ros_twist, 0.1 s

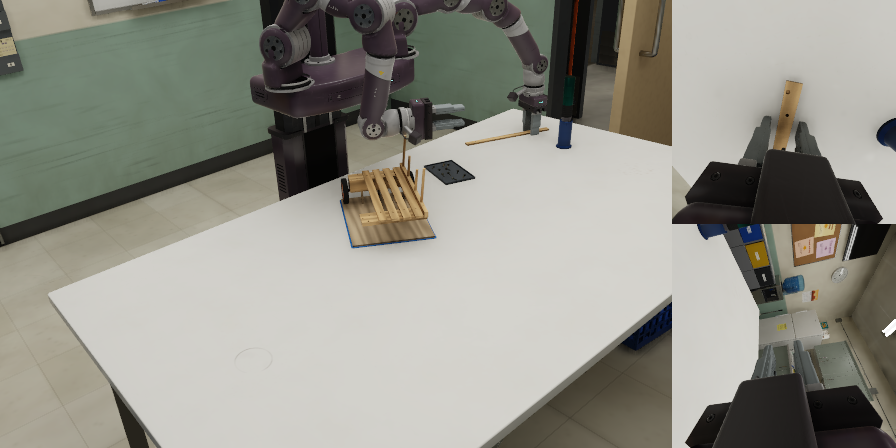R 387 98 252, 53 85 -1, 0 0 100, 28. L 200 662 12, 0 0 -100, 93 -36 0, 36. Base. Camera 1448 -1079 794, -72 52 -47, 62 78 -8

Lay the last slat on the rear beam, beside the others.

right_twist: {linear: {x: 0.000, y: 0.000, z: 0.000}, angular: {x: 0.00, y: 0.00, z: 0.00}}
right_gripper: {position: 0.028}
left_twist: {linear: {x: -0.001, y: 0.005, z: 0.000}, angular: {x: 0.00, y: 0.00, z: 0.00}}
left_gripper: {position: 0.033}
cmd_vel: {linear: {x: 0.000, y: 0.000}, angular: {z: 0.00}}
